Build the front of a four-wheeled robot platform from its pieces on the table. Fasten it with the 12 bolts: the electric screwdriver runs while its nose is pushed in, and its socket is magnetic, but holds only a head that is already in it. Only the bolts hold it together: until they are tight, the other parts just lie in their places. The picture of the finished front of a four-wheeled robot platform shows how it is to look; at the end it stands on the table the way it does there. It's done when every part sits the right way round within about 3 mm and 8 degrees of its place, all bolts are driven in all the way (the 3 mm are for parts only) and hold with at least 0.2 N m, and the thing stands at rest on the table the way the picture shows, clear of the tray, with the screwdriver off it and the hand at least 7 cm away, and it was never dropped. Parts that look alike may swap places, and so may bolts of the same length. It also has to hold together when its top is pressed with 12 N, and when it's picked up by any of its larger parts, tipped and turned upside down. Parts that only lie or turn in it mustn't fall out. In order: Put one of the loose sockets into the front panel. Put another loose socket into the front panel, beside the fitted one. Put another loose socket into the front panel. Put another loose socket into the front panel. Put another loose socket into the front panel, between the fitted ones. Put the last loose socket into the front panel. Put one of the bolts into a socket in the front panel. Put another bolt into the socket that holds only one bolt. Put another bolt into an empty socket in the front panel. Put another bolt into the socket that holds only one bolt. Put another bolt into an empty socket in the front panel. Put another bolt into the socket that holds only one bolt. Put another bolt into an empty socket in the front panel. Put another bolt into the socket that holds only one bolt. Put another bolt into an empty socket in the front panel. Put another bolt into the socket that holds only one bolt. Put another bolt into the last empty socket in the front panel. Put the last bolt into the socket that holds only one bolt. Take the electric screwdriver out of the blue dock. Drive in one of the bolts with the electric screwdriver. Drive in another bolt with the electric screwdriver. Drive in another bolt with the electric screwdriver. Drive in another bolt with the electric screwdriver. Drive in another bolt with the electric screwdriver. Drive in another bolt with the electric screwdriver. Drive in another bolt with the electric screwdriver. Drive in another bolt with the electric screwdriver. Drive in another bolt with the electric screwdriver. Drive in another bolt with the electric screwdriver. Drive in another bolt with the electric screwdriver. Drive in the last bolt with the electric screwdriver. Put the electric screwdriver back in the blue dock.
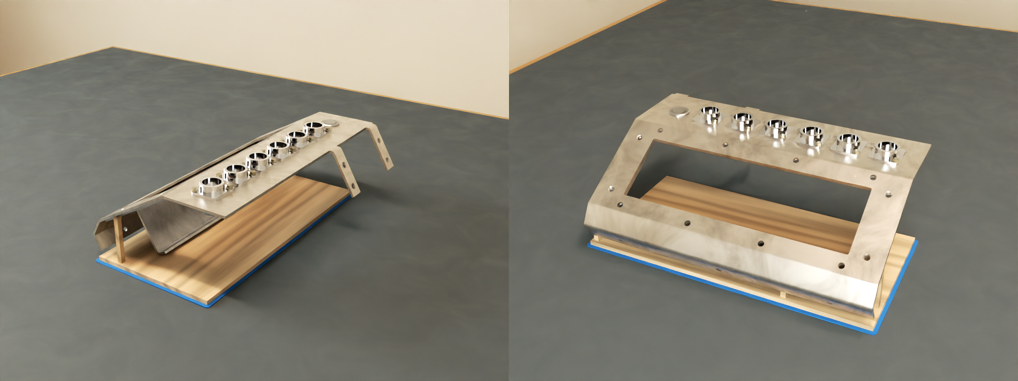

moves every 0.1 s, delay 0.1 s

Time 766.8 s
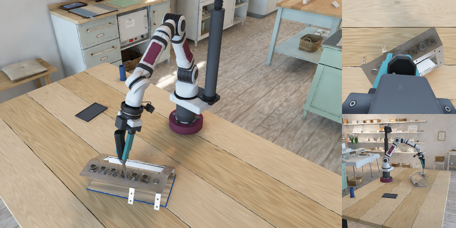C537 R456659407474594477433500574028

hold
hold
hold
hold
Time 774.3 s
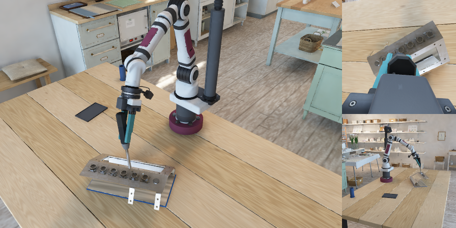C537 R457654421484587453433525570028

R501499504499500499500
hold
hold
hold
hold
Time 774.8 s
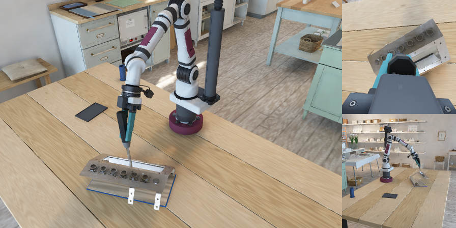C537 R457654422484587453434526570028

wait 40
R501501499
R501503498
R501504498
R501504497
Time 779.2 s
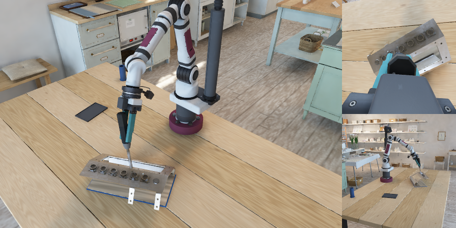C537 R457655421484587453434526570028

R501504497499500500500
R501503498
R501503499
R501502499
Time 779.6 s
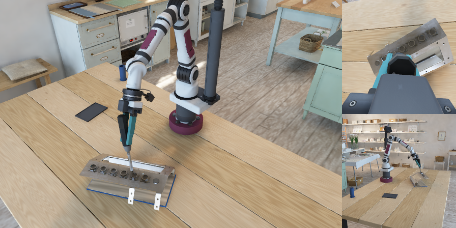C537 R458657420484586452434527570028

R501501500
R500500501
R500500501
R500500501
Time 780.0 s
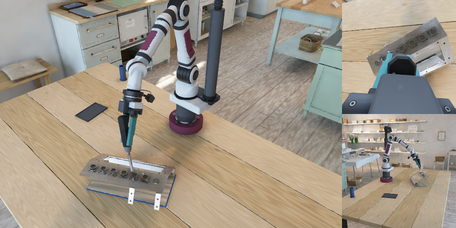C537 R458657420484586452434527570028

R500500501
R500501501
R500501500501500500500
R501500498503500501500
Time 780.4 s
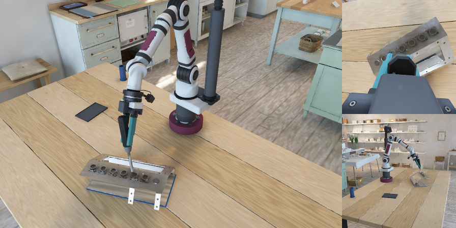C537 R458658420485586452434527570028

R502499496504500502500
R502499495504500502500
R502500495504500501500
R502500495503500501500
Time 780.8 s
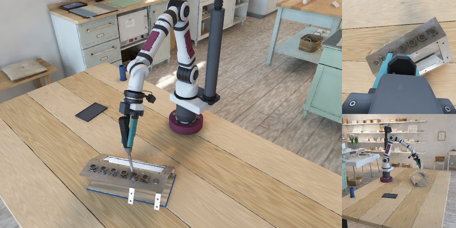C537 R458657419482589458433521572028

R502500494503500501500
R503500494503499501500
R503500495503499501500
R503499496504500501500
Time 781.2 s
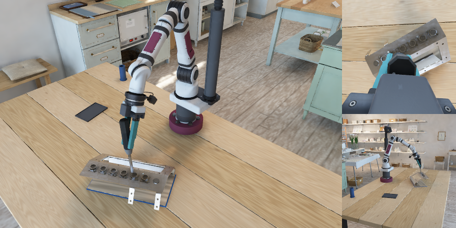C537 R459657417480590462432515572028

R503499495504500501500
R502499495504500501500
R502499495504500501500
R502499495504500501500
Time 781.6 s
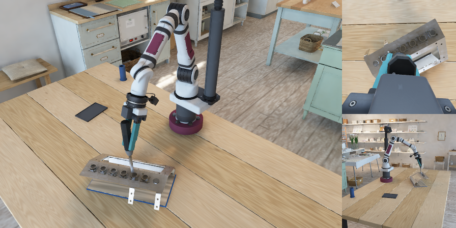C537 R460657415478592468432509573028

R502500495503500501500
R502500495503500501500
R502500495504499501500
R502500495504499501500
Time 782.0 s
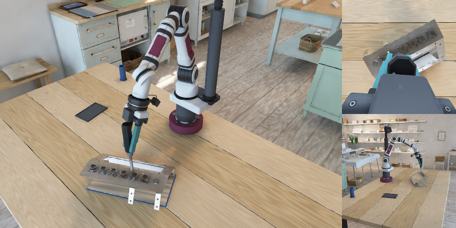C537 R461657413475593474432503573028

R502501497
R501502499
R500503501
R500504501
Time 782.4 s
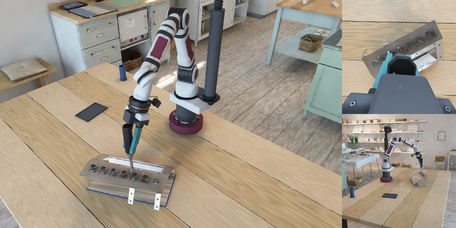C537 R461657412474593475432500573028

R501504500
R501504500
R501505500
R501505500
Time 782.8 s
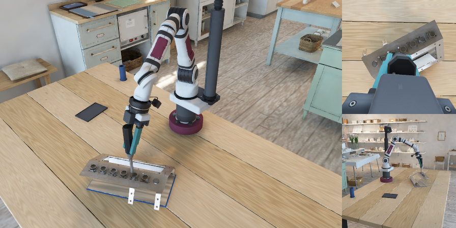C537 R461658412474593475432500573028

R501505500
hold
hold
hold
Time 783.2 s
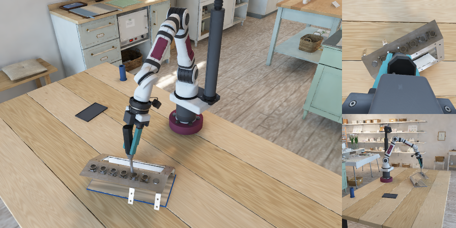C537 R461658412474593475432500573028

hold
hold
R501504500
R501505501
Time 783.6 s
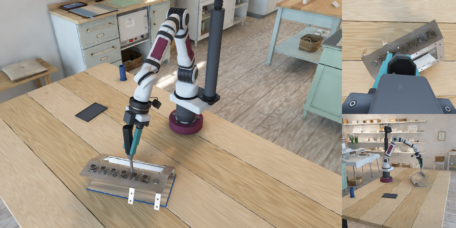C537 R461658412474593475432500573028

hold
R500504500
hold
hold
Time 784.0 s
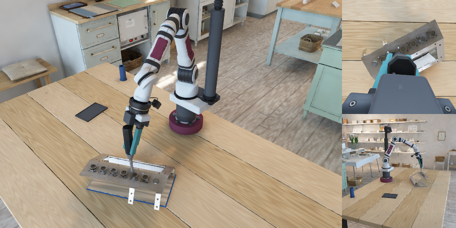C537 R461658412474593475432500573028

hold
R501504501
hold
R501504501
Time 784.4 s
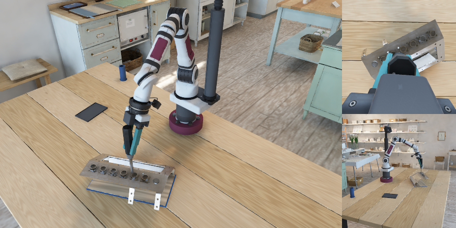C537 R461658412474593475432501573028

hold
hold
hold
R500504501
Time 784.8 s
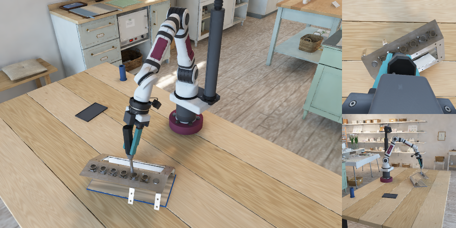C537 R461658412474593475432501573028

hold
hold
R500504500
hold
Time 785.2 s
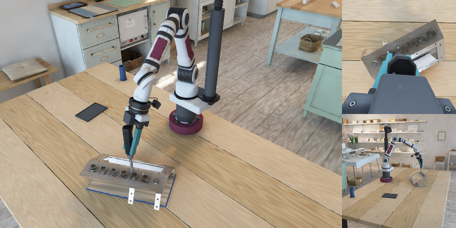C537 R461659412474593475432501573028

R501505500
R501505500
hold
R501504501500501499500
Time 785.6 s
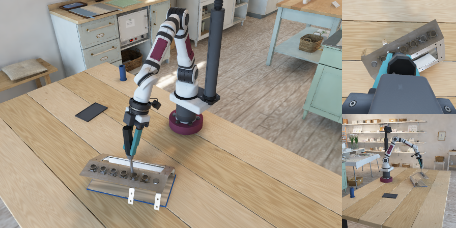C537 R461659412474593475431500572028

hold
hold
hold
hold
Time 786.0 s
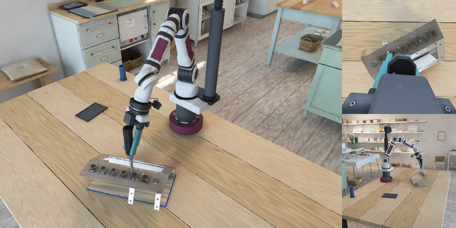C537 R461659412474593475432501573028

hold
hold
hold
hold
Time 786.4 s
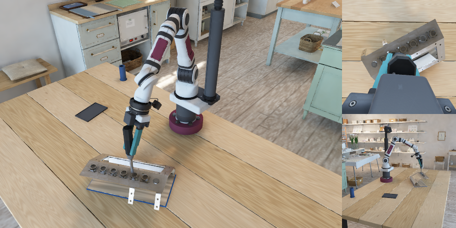C537 R461659412474593475432501573028

hold
hold
hold
hold
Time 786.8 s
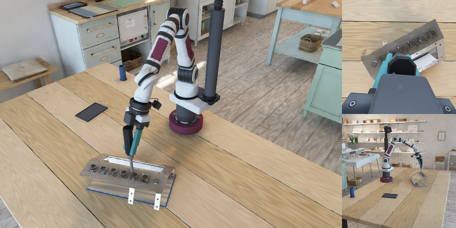C537 R461659412474593475432501573028

hold
hold
hold
hold
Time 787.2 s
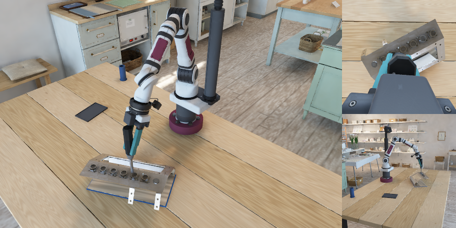C537 R461659412474593475432501573028

hold
hold
hold
hold
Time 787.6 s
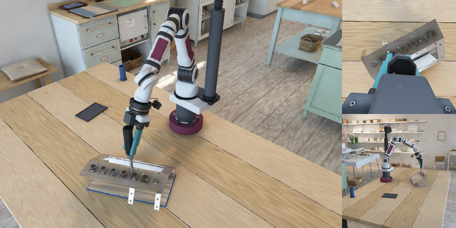C537 R461659412474593475432501573028

hold
hold
hold
hold
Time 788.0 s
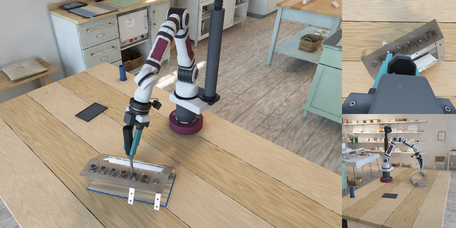C537 R461659412474593475432501573028

hold
hold
hold
hold
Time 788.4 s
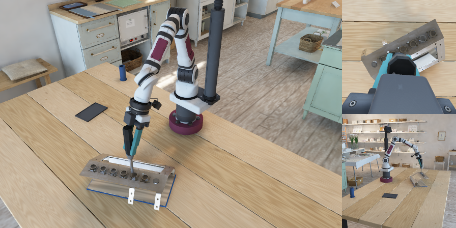C537 R461659412474593475432501573028

hold
hold
hold
hold
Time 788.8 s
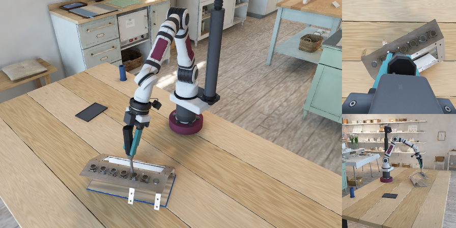C537 R461659412474593475432501573028

hold
hold
hold
hold
hold
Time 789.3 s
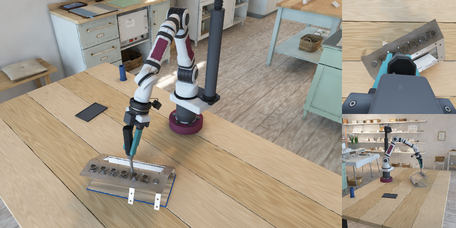C537 R461659412474593475432501573028

hold
R501496501
R501488500501500499500
R502486493504500498500
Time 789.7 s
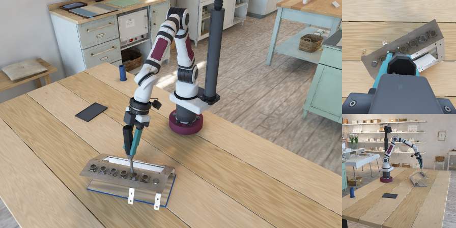C537 R461657412474593475432500573028

R504485482507500499500
R505492474510499500500
R506498470512499500500
R506501473510499500500
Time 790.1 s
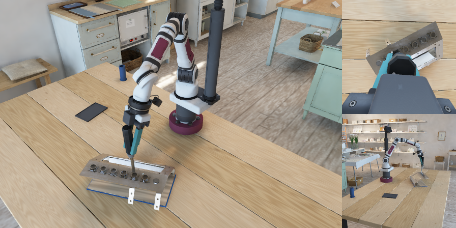C537 R463653405476596487431492572027

R505499478506499500500
R503498487503500500500
hold
hold
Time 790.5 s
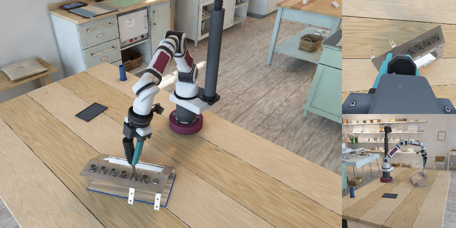C537 R465653397476597496431486571028

hold
hold
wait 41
R500502501
R500504501
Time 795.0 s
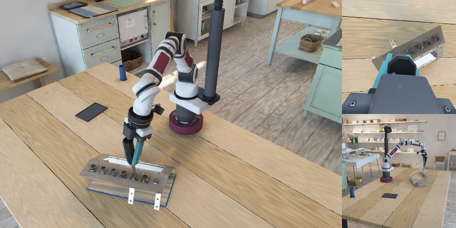C537 R465653397476597496431486571028

R499504501
R499504501
R500504502
R500503501
